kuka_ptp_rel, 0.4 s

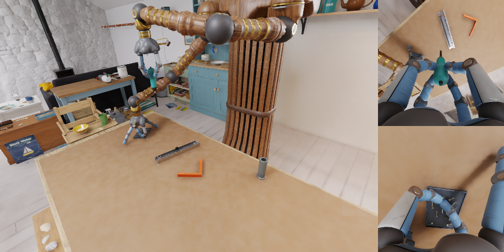R joints 75 46 -92 84 46 -84 101, 614 -487 4, 0 0 -100, 2 -100 0, 0, tips 0 -8 163, 146 0 158, 0 8 163, -146 0 157. L joints -2 94 -79 83 92 -102 6, 606 -217 508, 0 1 -100, -19 98 1, 29, tips 0 25 177, 25 -1 178, 0 -24 178, -24 -1 178. Torso joints 455. Base. Camera 1161 658 737, -59 -65 -49, -71 70 -7

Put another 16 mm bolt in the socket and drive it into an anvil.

R: SET_thumb({thumb_x 0.0, thumb_y 0.4, thumb_z -1.5})
R: SET_index({index_x -8.0, index_y 0.0, index_z 6.0})
R: SET_middle({middle_x 0.0, middle_y -2.0, middle_z -2.7})
R: SET_ring({ring_x 7.0, ring_y 0.0, ring_z 6.0})
L: GRIP(14.7)
